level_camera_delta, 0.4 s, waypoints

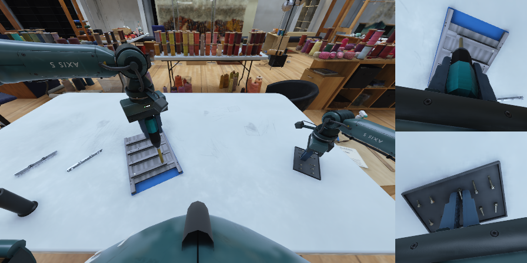R 476 477 360, 0 100 -1, 60 1 80, 7. L -145 288 321, 0 100 0, -82 0 -57, 33. Base. Head 0 42. Camera 492, 0 67 74, 100 0 0

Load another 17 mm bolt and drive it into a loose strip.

R500501500500500500502 L500501500500500500467
